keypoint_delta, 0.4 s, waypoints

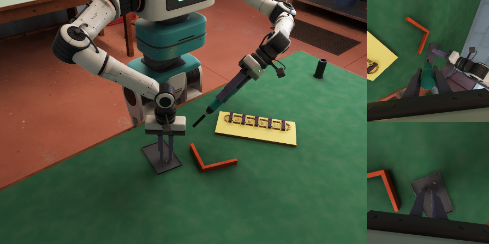R -49 827 825, -1 100 0, -100 -1 4, 19. L 145 655 940, -67 70 -24, -41 -62 -67, 35. Base. Camera 854, 1 63 78, 100 -1 0

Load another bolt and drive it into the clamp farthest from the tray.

R494496499489500516510501483 L500499500504506507496494493
